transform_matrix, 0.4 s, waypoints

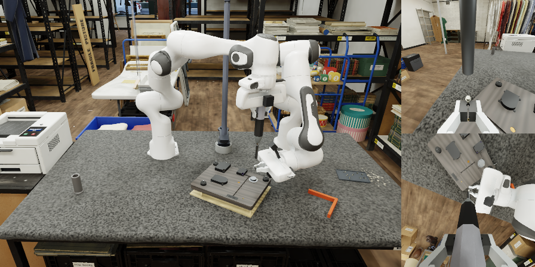R 531 105 455, 1 1 -100, -42 91 0, 33. L 527 117 206, 26 -96 -10, -97 -26 0, 2. Camera 1585 -92 879, -90 -3 -44, -3 100 0
right matrix: -0.905 -0.424 0.009 0.531 -0.424 0.905 0.006 0.105 -0.011 0.001 -1.000 0.455; gripper: 0.033
left matrix: 0.027 -0.966 0.256 0.527 -0.096 -0.258 -0.961 0.117 0.995 0.001 -0.100 0.206; gripper: 0.002

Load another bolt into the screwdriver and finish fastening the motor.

right matrix: -0.905 -0.425 0.009 0.531 -0.425 0.905 0.006 0.109 -0.011 0.001 -1.000 0.439; gripper: 0.022
left matrix: 0.028 -0.966 0.256 0.526 -0.097 -0.258 -0.961 0.117 0.995 0.002 -0.101 0.206; gripper: 0.003
